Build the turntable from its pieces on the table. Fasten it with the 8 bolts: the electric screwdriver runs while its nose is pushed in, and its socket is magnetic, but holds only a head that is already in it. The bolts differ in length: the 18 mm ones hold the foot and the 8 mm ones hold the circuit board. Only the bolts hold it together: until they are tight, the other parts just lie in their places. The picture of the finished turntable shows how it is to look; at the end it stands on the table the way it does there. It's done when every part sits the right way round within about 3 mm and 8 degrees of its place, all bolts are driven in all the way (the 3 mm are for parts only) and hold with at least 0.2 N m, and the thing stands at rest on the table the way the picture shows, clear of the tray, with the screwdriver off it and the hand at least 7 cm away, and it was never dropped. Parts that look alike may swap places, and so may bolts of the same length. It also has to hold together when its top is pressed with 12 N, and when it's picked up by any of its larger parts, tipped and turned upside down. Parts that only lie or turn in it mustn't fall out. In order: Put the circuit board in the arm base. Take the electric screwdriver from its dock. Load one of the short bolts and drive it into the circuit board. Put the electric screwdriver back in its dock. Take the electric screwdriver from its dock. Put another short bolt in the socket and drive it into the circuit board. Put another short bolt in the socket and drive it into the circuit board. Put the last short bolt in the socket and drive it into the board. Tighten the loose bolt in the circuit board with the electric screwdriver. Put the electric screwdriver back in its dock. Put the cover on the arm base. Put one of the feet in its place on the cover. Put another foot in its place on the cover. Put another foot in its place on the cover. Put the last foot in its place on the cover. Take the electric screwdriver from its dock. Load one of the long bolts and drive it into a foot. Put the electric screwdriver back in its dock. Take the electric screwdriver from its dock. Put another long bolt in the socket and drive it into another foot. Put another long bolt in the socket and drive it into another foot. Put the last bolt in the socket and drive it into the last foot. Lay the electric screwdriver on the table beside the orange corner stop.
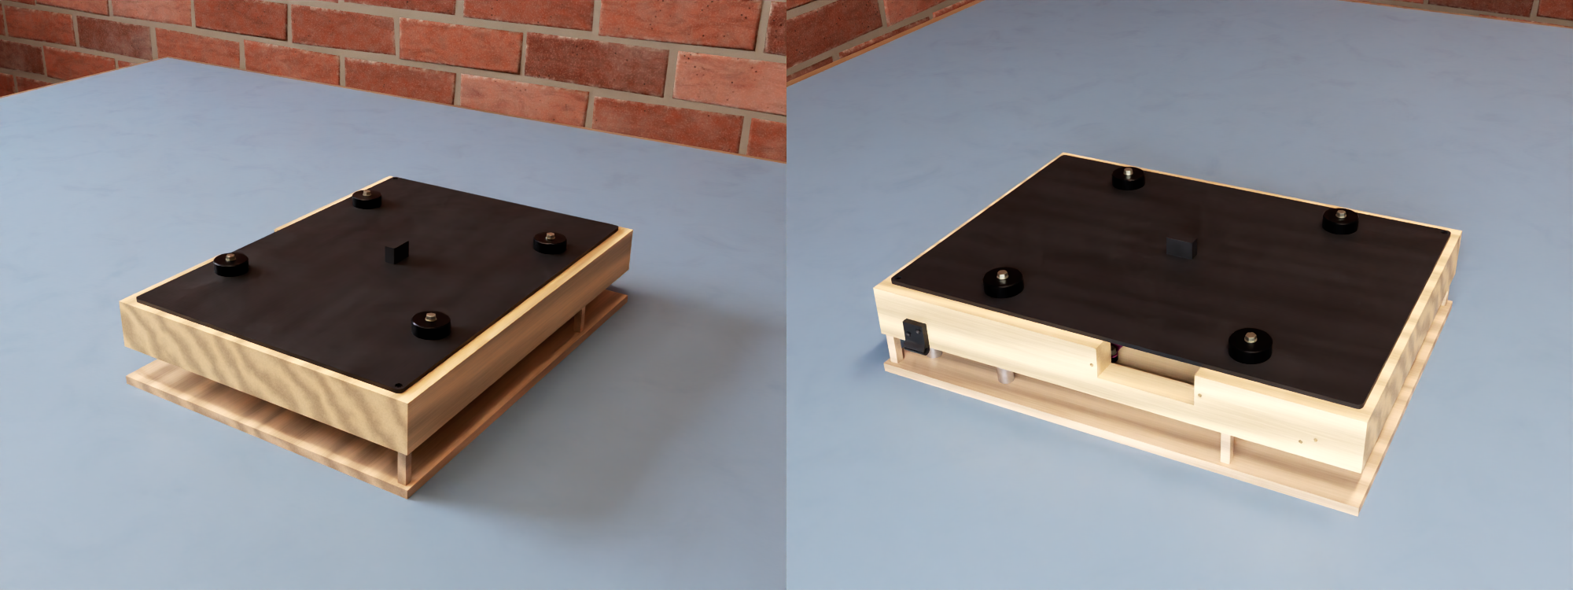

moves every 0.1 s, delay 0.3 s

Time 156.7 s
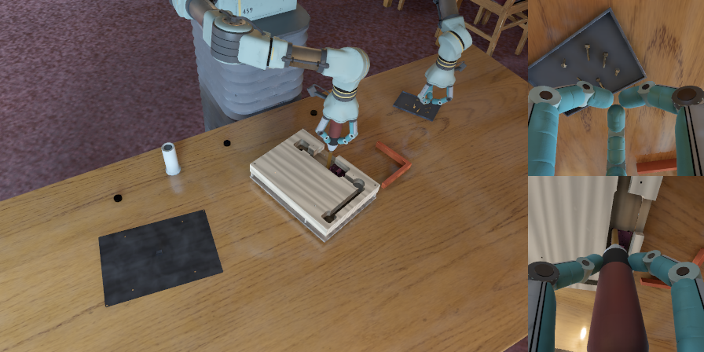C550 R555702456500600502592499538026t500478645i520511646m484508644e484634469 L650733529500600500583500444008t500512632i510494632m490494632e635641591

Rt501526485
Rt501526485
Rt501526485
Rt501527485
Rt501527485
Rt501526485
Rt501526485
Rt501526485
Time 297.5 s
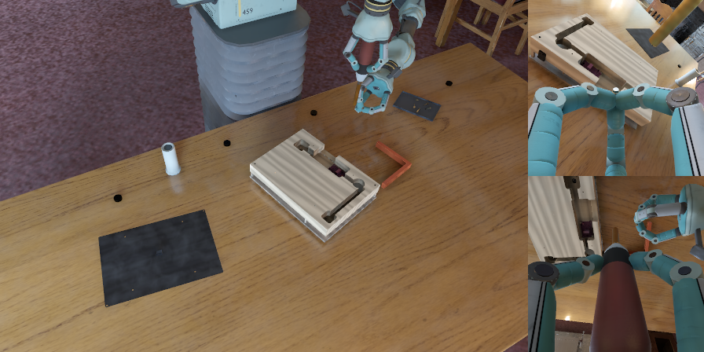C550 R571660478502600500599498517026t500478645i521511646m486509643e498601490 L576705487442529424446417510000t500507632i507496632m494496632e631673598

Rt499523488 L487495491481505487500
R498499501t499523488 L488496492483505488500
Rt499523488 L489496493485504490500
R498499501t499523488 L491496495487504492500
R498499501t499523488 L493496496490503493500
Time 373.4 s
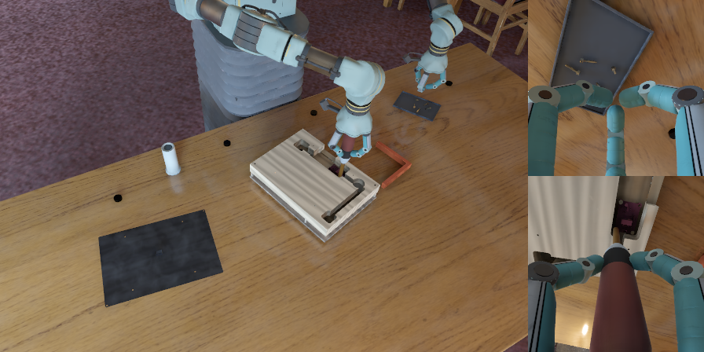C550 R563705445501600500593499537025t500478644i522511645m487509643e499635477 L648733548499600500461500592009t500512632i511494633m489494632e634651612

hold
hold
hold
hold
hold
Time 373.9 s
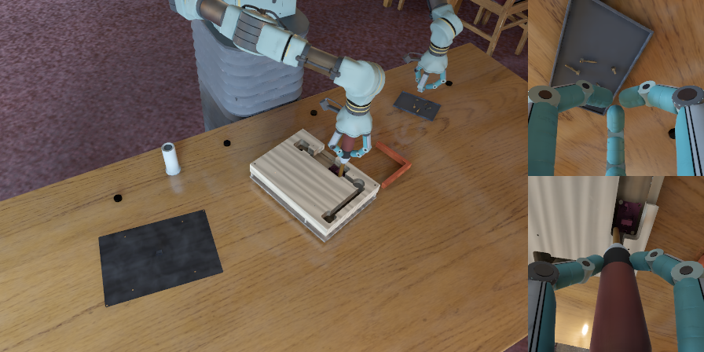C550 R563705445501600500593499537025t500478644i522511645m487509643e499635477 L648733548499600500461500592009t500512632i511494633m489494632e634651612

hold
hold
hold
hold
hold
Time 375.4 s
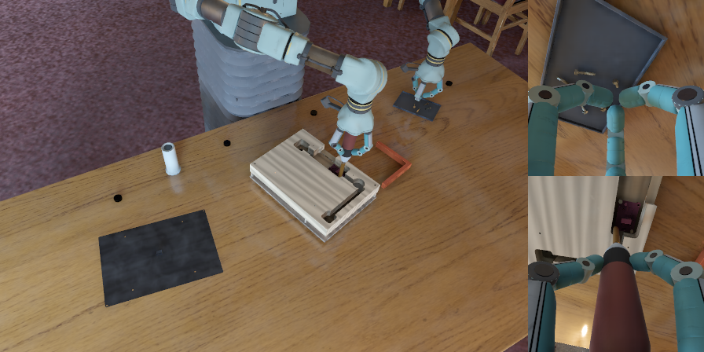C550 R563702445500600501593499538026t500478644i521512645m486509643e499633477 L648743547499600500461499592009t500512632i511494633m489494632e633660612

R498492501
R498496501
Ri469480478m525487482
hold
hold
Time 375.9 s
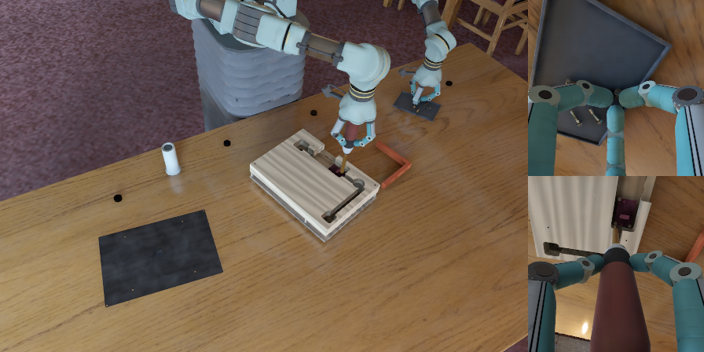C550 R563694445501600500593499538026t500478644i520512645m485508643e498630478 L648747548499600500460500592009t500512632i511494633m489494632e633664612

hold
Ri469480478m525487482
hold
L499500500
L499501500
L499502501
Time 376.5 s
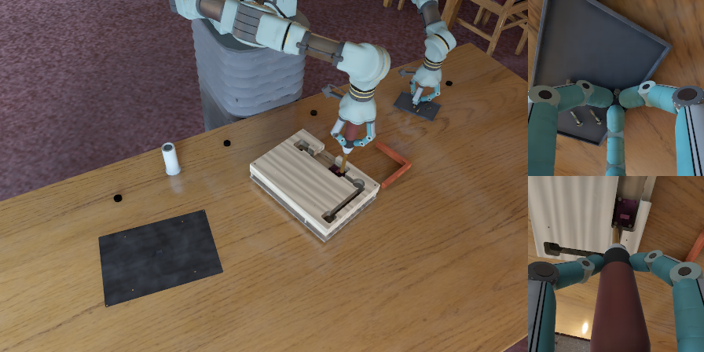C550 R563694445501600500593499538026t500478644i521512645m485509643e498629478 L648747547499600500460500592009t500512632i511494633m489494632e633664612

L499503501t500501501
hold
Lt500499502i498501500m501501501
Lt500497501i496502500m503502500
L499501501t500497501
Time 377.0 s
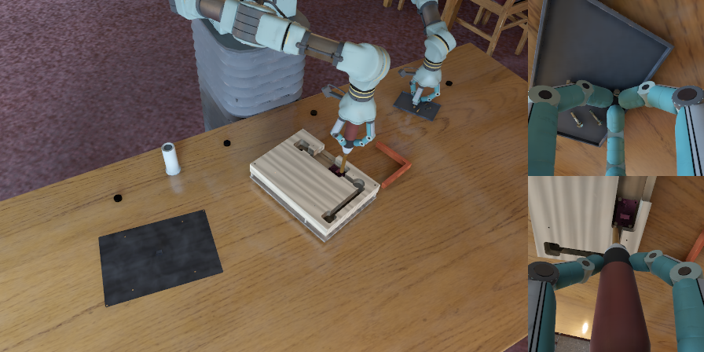C550 R563694445501600500593499538026t500478644i521512645m486509643e498629478 L648747547499600500460500592008t500512631i511494633m489494632e633664612

Rm526487482 Lt500496501i496502500m504503500
Lt500501501i500500501m503502501
Ri469480478 Lm504502501
Lt500499499i499501499m501501499
Lt500497498i496502497m503502497
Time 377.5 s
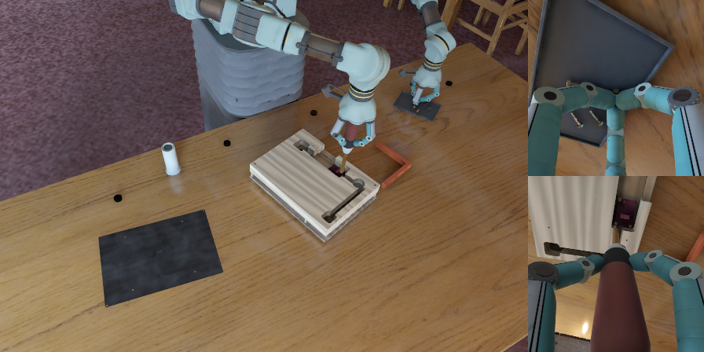C550 R563694445501600500593499538026t500478644i521512645m486509643e498630478 L648747547499600500460500592001t500508632i507496632m492495632e633664612

Rm525487482 Lt500496498i495502497
Ri469480478
hold
L499501501
hold
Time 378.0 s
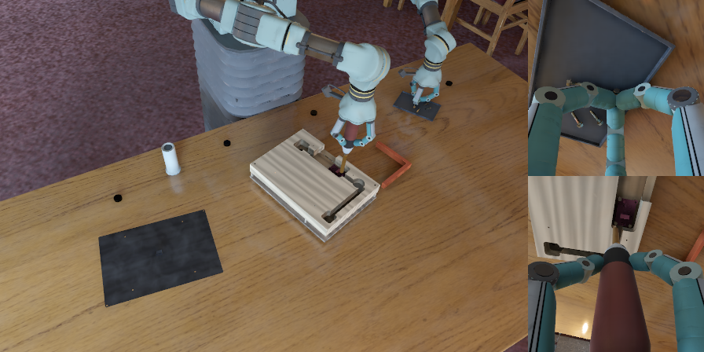C550 R563694445501600500593499538026t500478644i521511645m486509643e498629478 L648747547499600500460500592000t500508632i507496632m494496632e633664612

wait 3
Lm504502497
hold
hold
Ri469479478
hold
Rt499523488
Rt499523488
Rt499523488
Rt499523488
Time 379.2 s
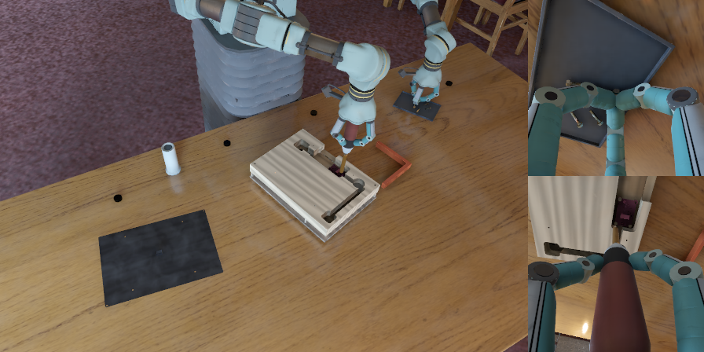C550 R563694445501600500593499538026t500478644i521511646m486509643e498629478 L648747547499600500460500592000t500508632i507496632m494496632e633664612

Rt499523488
Rt499523488
Rt499523488
Rt499523488
Rt499523488
Rt499523488
Rt499523488
Rt499523488i469480477
Rt499523488
Rt499523488
Rt499523488
Rt499523488
Rt499523488
Rt499523488
Rt499523488
Rt499523488
Rt499523488
Rt499523488
Rt499523488
Rt499523488
Rt499523488
Rt499523488
Rt499523488
Rt499523488
Rt499523488
Rt499523488
Rt499523488
Rt499523488
Rt499523488
Rt499523488
R498496503t499523488
R498489508t499523488 L499499501
R499480514t499523488i468480477 L499497501
R499469522t499523488 L499494501
R499460529500501500500t499523488 L499490501
R498451535t499523488 L499486501i496503497
R497446538t499523488 L498483501
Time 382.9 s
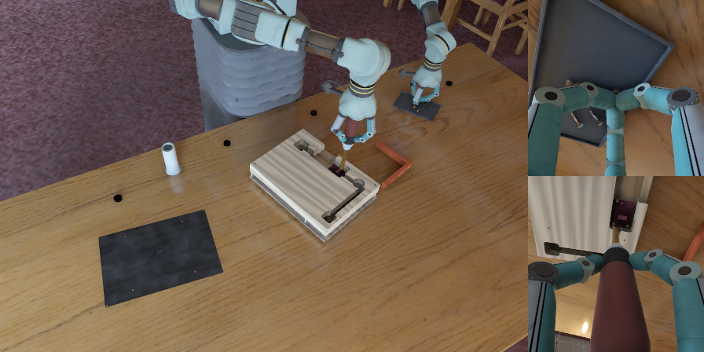C550 R563691447501600500593499538026t500478645i521511646m486509643e497628478 L648747547499600500460500592000t500508632i507496632m494496632e633664612

R498446538t499523488 L499480501
R499449537501501500500t499523488 L499479501
R499455534t499523488m525487483 L499479501
R500460532t499523488 L498481500
R499466527t499523488 L499483500
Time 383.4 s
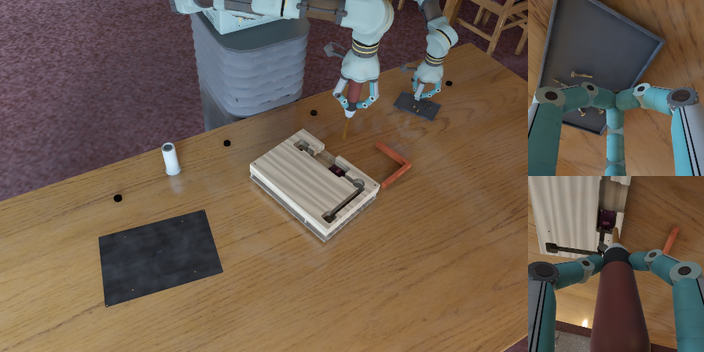C550 R563672461501600500593499537026t500478645i521511646m486509643e493614481 L648742548499600500460500592000t500508632i507496632m494496632e633662613

R499471523500500499500t499523488 L499485500
R498477517t499523488 L499488500
R498483513t499523488 L499490500
R498490508t499523488 L498493500
Rt499523488
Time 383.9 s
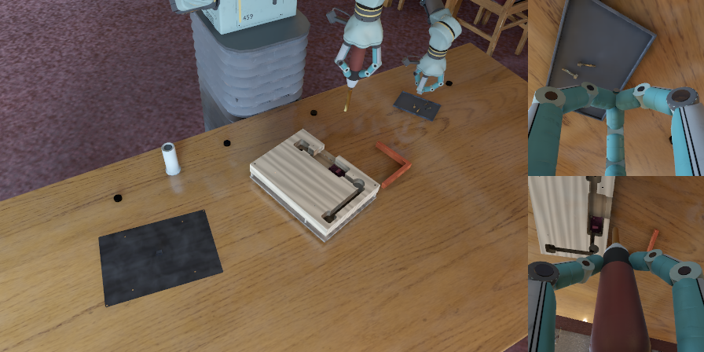C550 R564659471501600501593499536026t500478645i521511646m486509643e493603486 L648736548499600500460500592000t500508632i507496632m494496632e633660615

Rt499523488
Rt499523488 L499498501
Rt499523488
Rt499523488
Rt499523488
Rt499523488
Rt499523488
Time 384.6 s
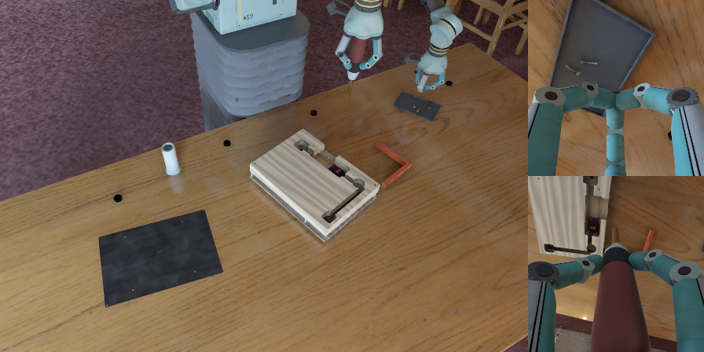C550 R564655475502600500593498536026t500478645i521511646m486509643e492601488 L648733547499600500460500592000t500508632i507496632m494496632e633659615

Rt499523488
Rt499523488
Rt499523488
Rt499523488
Rt499523488
Rt499523488
Rt499523488m524487483
Rt499523488
Rt499523488
Rt499523488
Rt499523488 Li496502498
Rt499523488
Rt499523488
Rt499523488
Rt499523488
Rt499523488
Rt499523488
Rt499523488
Rt499523488
Rt499523488 Lt500496498
Rt499523488
Rt499523488
Rt499523488 Li496503497m504503497
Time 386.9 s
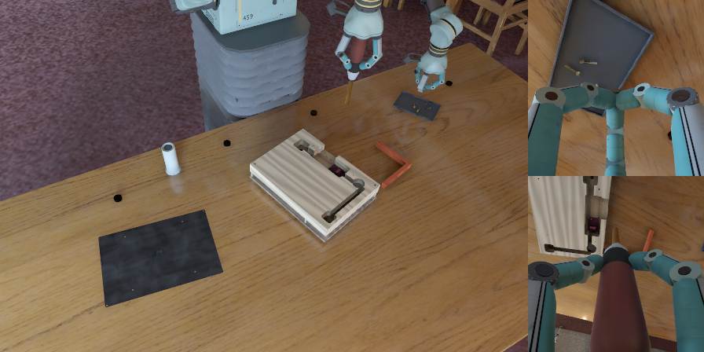C550 R564655475502600500593498536026t500478645i521511646m486509643e492601488 L648734548499600500460500592000t500508632i507496632m494496632e633659615

Rt499523488
Rt499523488i468480476
Rt499523488
Rt499523488
Rt499523488
Rt499523488
Rt499523488
Rt499523488
Rt499523488
Rt499523488
Rt499523488
Rt499523488
Rt499523488
Rt499523488
Rt499522488
Rt499522488
Rt499523489
Rt499523489i469480477
Rt499523488
Rt499523488
Rt499523488
Rt499523488 L498497500
R498497501500501500500t499523488 L498490500500501500500
Rt499523488 L498481499499503500500
Rt499523488 L495480497498508500500
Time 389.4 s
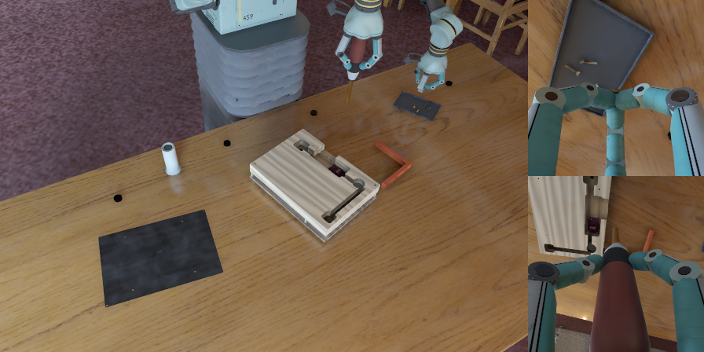C550 R564655475502600500593498536026t500478645i521511646m486509643e492601488 L648734548499600500460500592000t500507632i507496633m494496632e633659615

R498498502500501500500t499523488 L491484495496514501500
Rt499523488 L488490492495519501500
R499498502500502500500t499523488 L487492491494523502500
Rt499523488 L487494490493524502500
R499498501500502500500t499523488 L487494491493524502500
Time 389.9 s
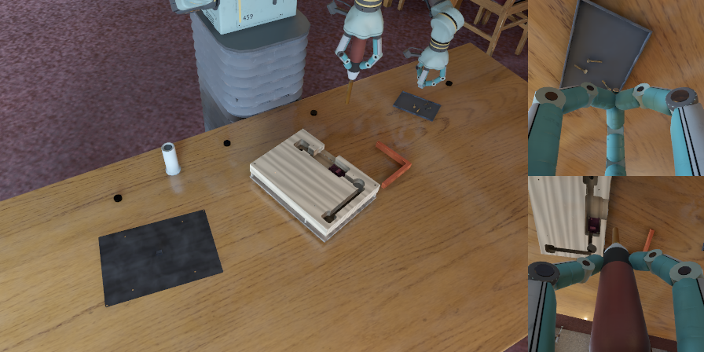C550 R564655475502600500594498535026t500478645i521511646m486509643e492601488 L646728546498600497469502595000t500507632i507496633m494496632e633657616

R499498502t499523488 L486495491493524501500
R499498502500502500500t499523488 L486494491493524501500
R499498502500502500500t499523488 L485494490493524502500
R499497502500502500500t499523488 L486494490493524502500
R499497501500502500500t499523488 L485494490493524502500
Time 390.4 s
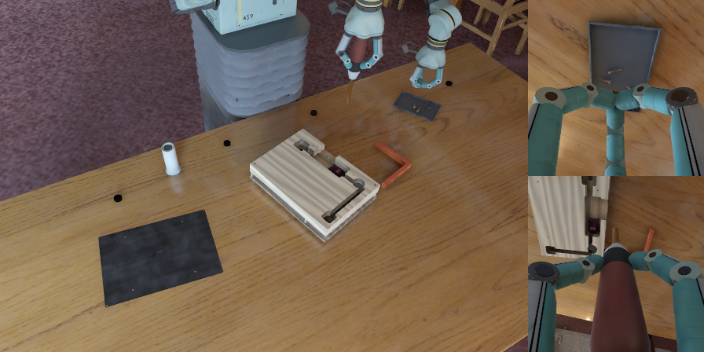C550 R564655475502600500594498533026t500478645i521511646m486509643e493601488 L642727542494599489502511599000t500507632i507496633m494496632e633657617

R498497502500502500500t499523488 L486494490492524501500
R498497502500502500500t499523488 L485494490492524500500
R498498502500502500500t499523488 L486494491491524499500
R499498502500503499500t499523488 L486494492491524499500
Rt499523488 L486495492491524498500
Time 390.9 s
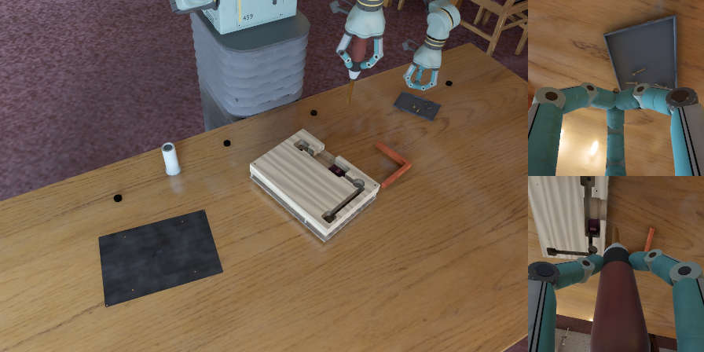C550 R565655475501600501595499530026t500478645i521511646m486509643e493601489 L636725537487598483534521592000t500507632i507496633m494496632e633657617

R499498502500503500500t499523488 L486495491490523498500
R498498502500503500500t499523488 L485495490490523498500
R499498502500503500500t499523488 L486494491489523498500
R499498502500503500500t498523488 L486494491489523497500
R499498502500503500500t498523488 L486494491489523497500
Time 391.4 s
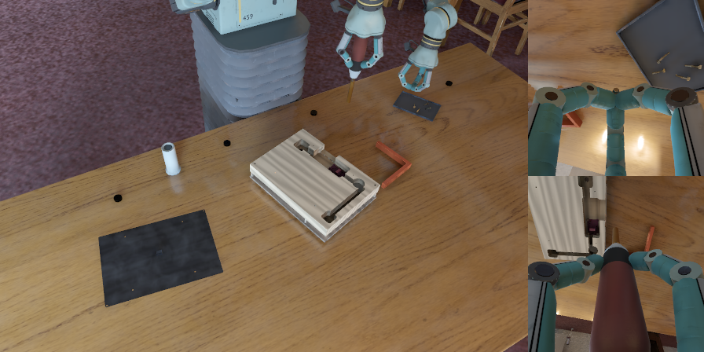C550 R565655476502600501596498527026t500478645i521511646m486509643e493601489 L631723533482595476562530572000t500507632i507496633m494496632e633657617

R499498502500503500500t498523488 L486494490490523497500
R499498502500503500500t498523487m525486482 L485495490490523497500
R499498502500503500500t498523487 L485495490489522497500
R499498502500504500500t498523487 L485495490489522496500
R500497503499504500500t498523488 L486494490488522496500
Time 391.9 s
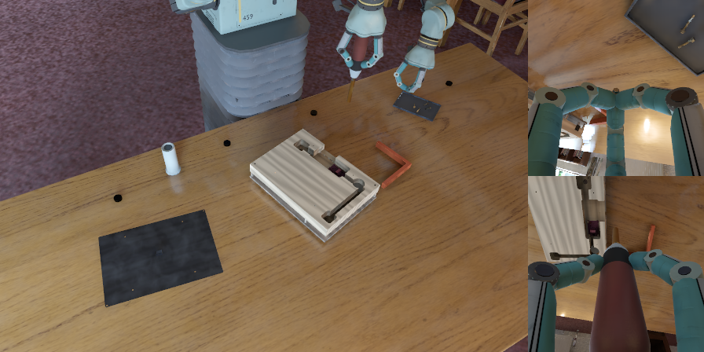C550 R565655476501600500597498522026t500478645i521511646m486509643e494601489 L626721529476592469583536544000t500507632i507496633m494496632e633658618

R500497503499504500500t498523488 L486494490488522495500
R500497503500503500500t498523488 L486494490487521495500
R499498502500503500500t498523488 L486494490487521494500
R499498502500503500500t498523488 L486494490487520494500
R498498502500503499500t498523488 L486494490487520493500
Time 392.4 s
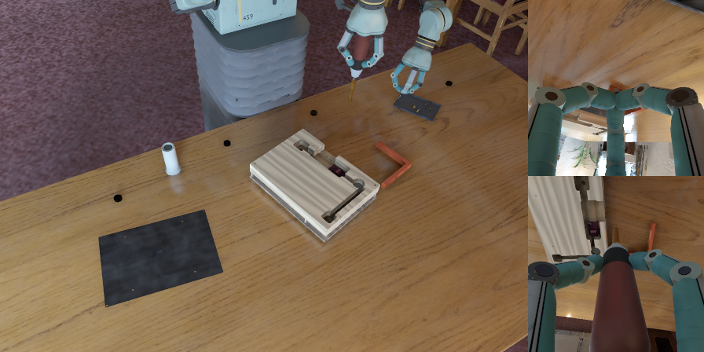C550 R566655477501600500598499517026t500478645i521511646m486509643e495601490 L620720524471588463593535510000t500507632i507496633m494496632e633659617

R498498502500504499500t498523488 L486494490486520493500
R499498502t498523488 L485494490486520493500
R499498502500503500500t498523488 L485494491486520493500
R499498502500503500500t498523488 L486494491486520493500
R499498502500504500500t498523488 L487495491486520493500
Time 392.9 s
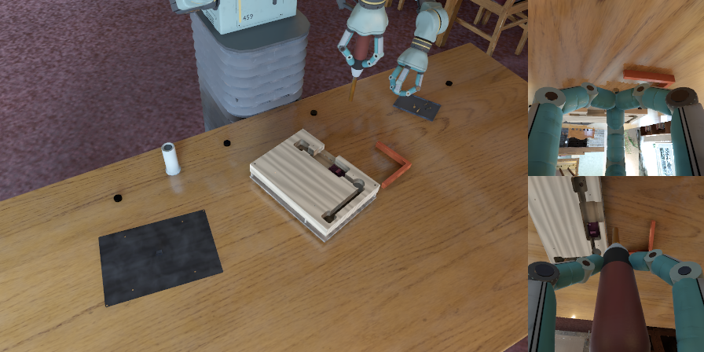C550 R566655477502600500599498513026t500478645i521511646m486509643e495601490 L615718519467583456594526478000t500507632i507496633m494496632e633659616

R499497502t498523488 L487495491486520493500
R499497503500503500500t498523488 L486495490486519493500
R499497502500503500500t498523488 L486495490485519492500
R499498502500503500500t498523488 L485495490485518491500e501502494
R499498502500503500500t498523488 L486495491484518491500
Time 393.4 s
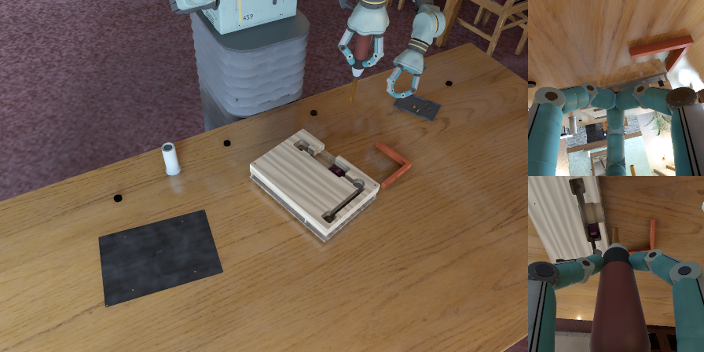C550 R567655477502600500600498509026t500478645i521511646m486509643e495601490 L610716515461578450585509448000t500507632i507496633m494496632e633661615

R499498502500503500500t498523488 L486495491484517490500
R499497502500503500500t498523488 L486494491484517490500
R499497502500503500500t498523487 L485495491484517490500
Rt498523487 L485494491483516490500
R499498502500502500500t498523488 L486494490483516490500
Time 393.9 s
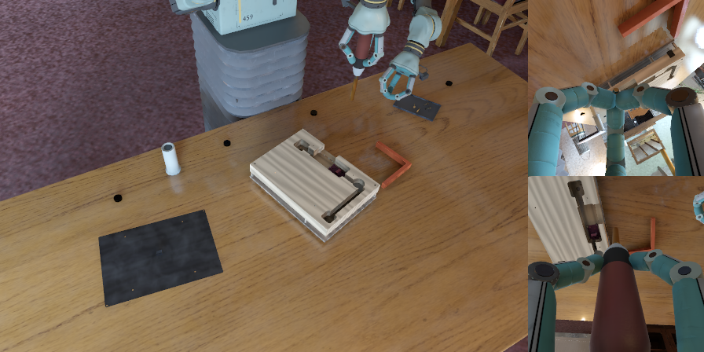C550 R568655478501600500600499504026t500478645i521511646m486509643e496601491 L604714511457571444569486429000t500507632i507496633m494496632e633662614

R499498502500502500500t498523488 L486494491483516490500
R499498502500503500500t498523488 L486494490483516490500
R499498502t498523488 L486495490483516490500
R499498502500502500500t498523488 L485495490483515489500
R499498502500502500500t498523488 L485495490483515489500
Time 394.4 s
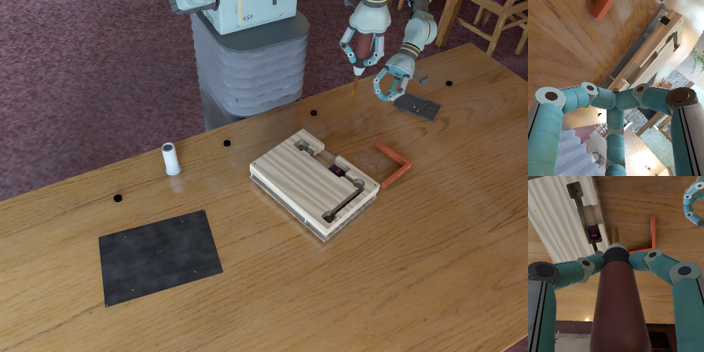C550 R568654478501600500600499501026t500478645i521511646m486509643e497601492 L599712507453564439548461422000t500507632i507496633m494496632e633664613

R499499502500502500500t498523488 L485494491483514488500
R498499502500502500500t498523488 L485495491482514488500
R498500502500502499500t498523488 L485495491482513488500
R498500502500502499500t498523488 L485495490482513488500
R498500502500502499500t498523488 L486495490482512487500
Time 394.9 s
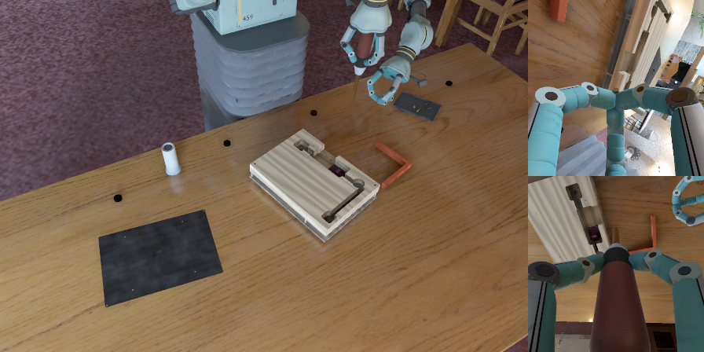C550 R568655478501600500600499498026t500478645i521511646m486509643e497601492 L593711502449557435524437426000t500507632i507496633m494496632e633667610

R499501502500502500500t498523488i470480478 L486495489481512487500
R499502501500502500500t498523488 L486495490481511487500
R499503501t498523488 L486495490481511488500
R498503501t498523488 L486495490481511488500
R498503501t498523488 L485495490481511487500
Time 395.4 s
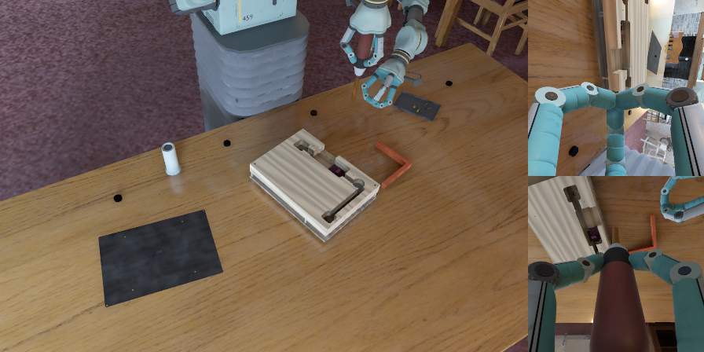C550 R569655479502600500600498495026t500478645i521511646m486509643e497601492 L588709498447550431501419441000t500507632i507496633m494496632e632671608

R497502501t498523488 L486495490481511487500
R498502501t498523488 L485495490481510487500
R498502501t498523488 L486495490481510487500
R498502501t498523488 L486495490481509486500
R498502501t498523488 L486495491481508486500
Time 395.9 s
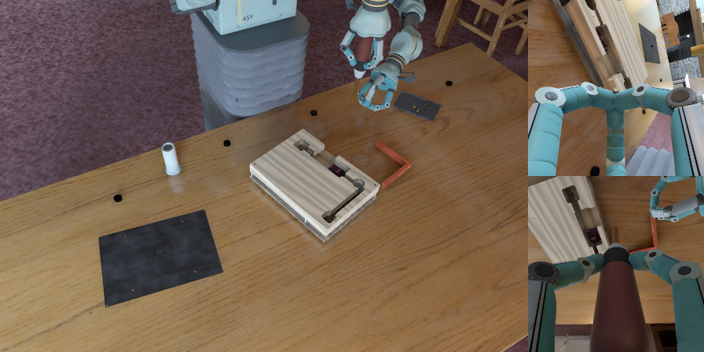C550 R569657479502600500600498494026t500478645i522511646m486509643e497602491 L583707494443540428476408468000t500507632i507496633m494496632e631676606

R497502501t498523488 L486495491480507486500
R497501502500501500500t498523488 L485495491480507486500
R497501502t498523488 L485494491480506485500
R498500501t498523488 L485494490480506485500
R498501501t498523488 L485494490480506485500
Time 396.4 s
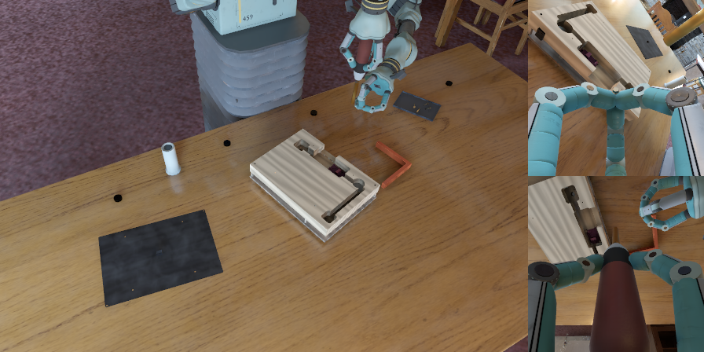C550 R569659479502600500600498494026t500478645i522511646m486509643e497603490 L577705490441531425457410497000t500507632i507496633m494496632e629682603

Rt498523488 L486495490480506486500
R498500501t498523488 L486495489480506486500
R498500501t498523488 L486495490481505486500
Rt498523488 L487495491482505487500
R497500501t498523488 L488496492484504488500
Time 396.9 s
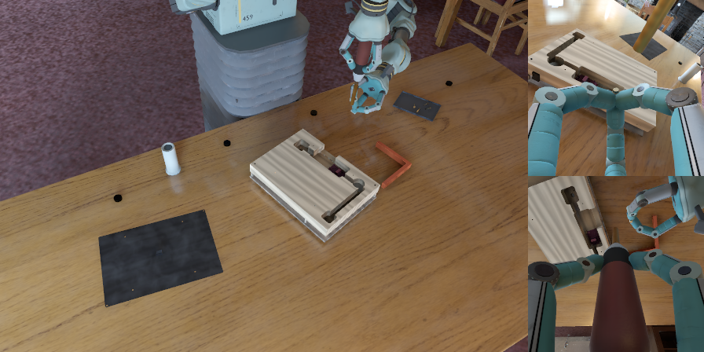C550 R569660479501600500600499493026t500478645i522511646m486509643e497603490 L572704486440522423440424525000t500507632i507496633m494496632e626689599

Rt498523488 L490496493486504490500
R497499501t498523488 L491497495489503492500
R498499501t498523488 L493497497492502495500
Rt498523488
Rt498523488
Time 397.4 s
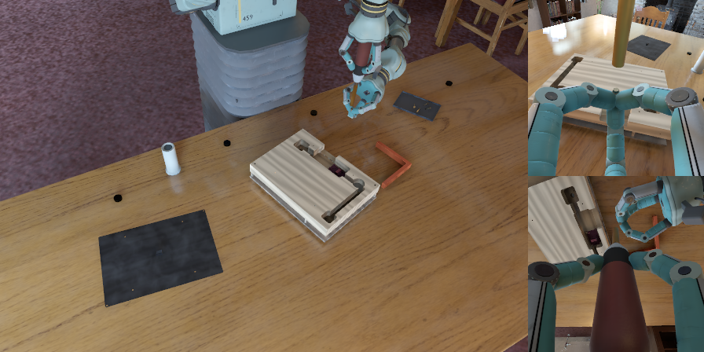C550 R569661479501600500600499493026t500478645i522511646m486509643e497604490 L568703482438514423431443545000t500507632i507496633m494496632e622696596

Rt498523488
Rt498523488
Rt498523488
Rt498523488 L498498500
Rt498523488 L497498499499501498500
Rt498523488 L496498499498501498500
Rt498523488 L496498499498501498500
Rt498523488
